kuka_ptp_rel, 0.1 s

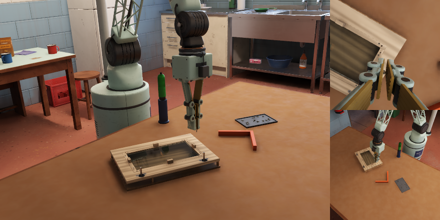R joints 77 27 125 -8 24 -5, 153 -608 103, -4 -8 -100, 90 42 -7, 5. Torso joints 5. Base. Camera -255 -1656 574, 26 90 -35, 95 -30 -5

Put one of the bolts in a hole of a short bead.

PTP_REL {A1 1.14, A2 0.49, A3 -0.50, A4 2.72, A5 0.48, A6 -1.67}
GRIP(0.2)
